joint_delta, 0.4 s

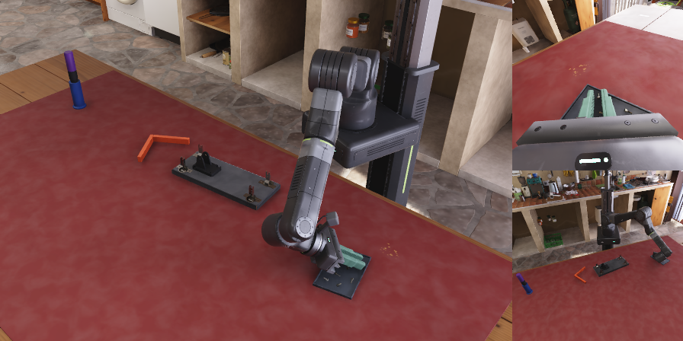R joints -41 74 50 51 89 49, 398 472 18, -77 35 -53, 41 91 0, 13. Torso joints 438. Base. Camera 1079 1170 971, -40 -70 -59, -87 50 0

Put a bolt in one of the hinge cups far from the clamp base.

R499502498502501501487 B500500500
